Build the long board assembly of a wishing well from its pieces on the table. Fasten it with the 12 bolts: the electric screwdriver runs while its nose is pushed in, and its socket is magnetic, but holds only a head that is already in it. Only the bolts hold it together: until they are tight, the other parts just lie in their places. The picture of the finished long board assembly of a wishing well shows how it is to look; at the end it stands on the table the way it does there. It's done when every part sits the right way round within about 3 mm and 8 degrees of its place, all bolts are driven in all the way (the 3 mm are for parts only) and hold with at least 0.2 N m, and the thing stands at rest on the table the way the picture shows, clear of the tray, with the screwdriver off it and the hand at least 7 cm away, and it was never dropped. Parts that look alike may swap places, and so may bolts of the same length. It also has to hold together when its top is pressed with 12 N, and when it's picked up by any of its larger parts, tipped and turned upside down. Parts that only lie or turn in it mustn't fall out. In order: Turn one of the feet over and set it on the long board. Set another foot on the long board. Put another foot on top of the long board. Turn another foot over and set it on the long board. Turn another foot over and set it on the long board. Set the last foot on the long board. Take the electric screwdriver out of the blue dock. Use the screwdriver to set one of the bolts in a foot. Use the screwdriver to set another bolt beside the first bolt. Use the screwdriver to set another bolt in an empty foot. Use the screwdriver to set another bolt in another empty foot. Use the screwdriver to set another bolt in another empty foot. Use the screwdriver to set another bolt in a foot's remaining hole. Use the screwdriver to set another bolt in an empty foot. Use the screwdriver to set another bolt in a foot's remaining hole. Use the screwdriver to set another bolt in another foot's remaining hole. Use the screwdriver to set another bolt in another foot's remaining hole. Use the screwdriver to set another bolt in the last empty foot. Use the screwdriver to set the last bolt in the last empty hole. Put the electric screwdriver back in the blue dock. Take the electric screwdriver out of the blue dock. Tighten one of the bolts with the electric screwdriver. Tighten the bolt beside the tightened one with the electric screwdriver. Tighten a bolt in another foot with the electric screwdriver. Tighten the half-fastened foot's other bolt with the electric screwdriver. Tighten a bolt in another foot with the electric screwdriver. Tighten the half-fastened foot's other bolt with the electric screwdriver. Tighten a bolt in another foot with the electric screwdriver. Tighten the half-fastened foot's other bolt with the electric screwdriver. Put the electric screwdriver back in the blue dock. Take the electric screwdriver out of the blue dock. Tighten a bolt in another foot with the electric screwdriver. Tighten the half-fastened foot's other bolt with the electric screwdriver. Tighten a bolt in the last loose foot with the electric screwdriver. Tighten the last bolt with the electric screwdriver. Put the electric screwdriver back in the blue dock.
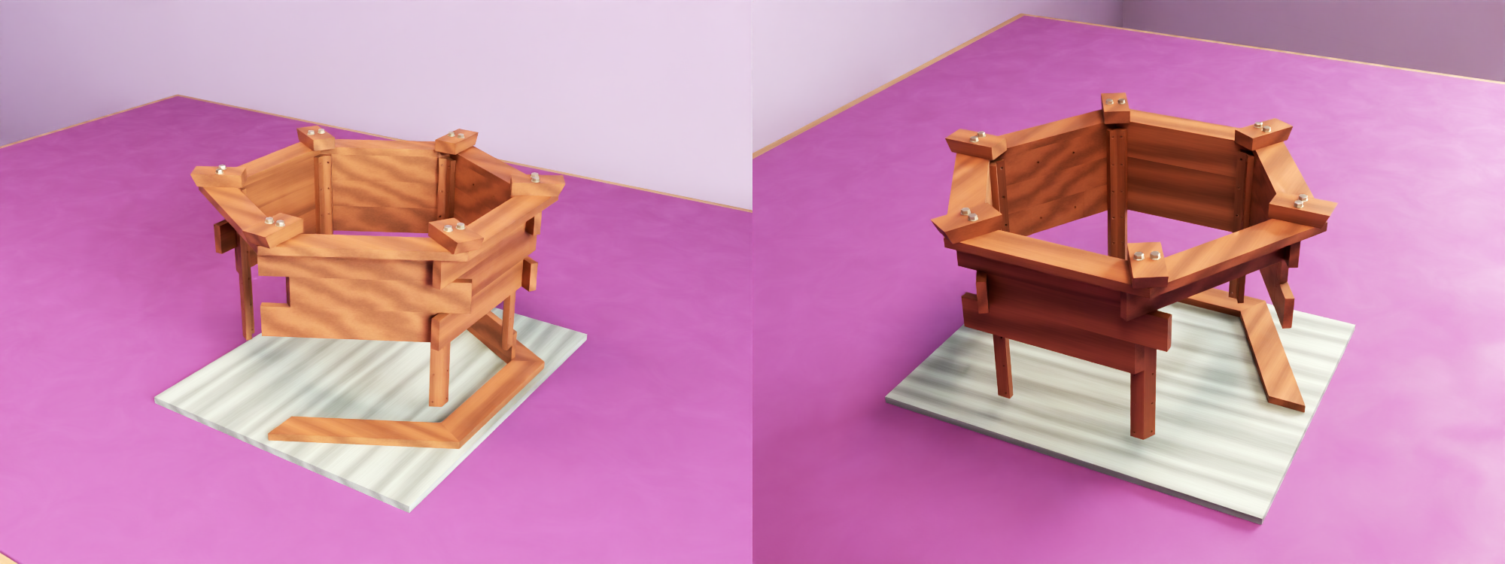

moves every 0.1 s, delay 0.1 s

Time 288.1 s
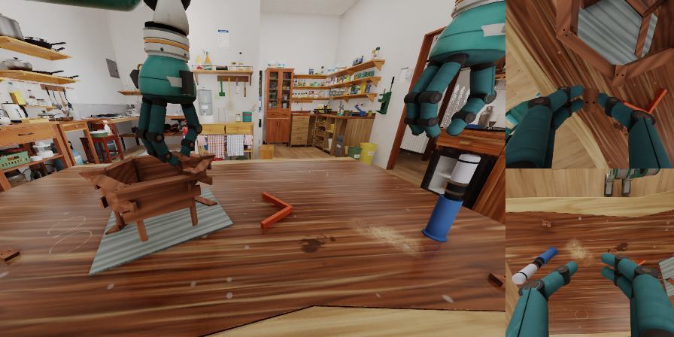C521 R574507319500600499400500490034t500474646i512525647m488525647e622456262 L463520322491599503539501592018t500519645i512484646m488484647e411470273 E495520

L483498509499473496500
L484499508500472496500
L484501508500472496500
L484501508501472496500
L485500507501472496500
